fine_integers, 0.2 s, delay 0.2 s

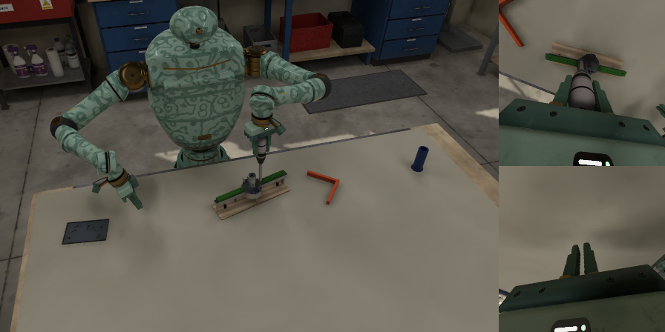R 468 -301 70, 9 32 -94, -98 -15 -15, 9. L 491 145 240, 0 0 -100, 25 -97 0, 36. Base. Camera 1556 -194 1159, -72 20 -66, 27 96 0
46830,-30141,6951,-21626,18167,1977,878,49130,14493,24013,-31150,-4038,76,3600,0,0,0

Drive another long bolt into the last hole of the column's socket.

47671,-38891,5989,-14367,26569,1615,939,49092,14484,24095,-31151,-4035,82,2632,2,-4,0
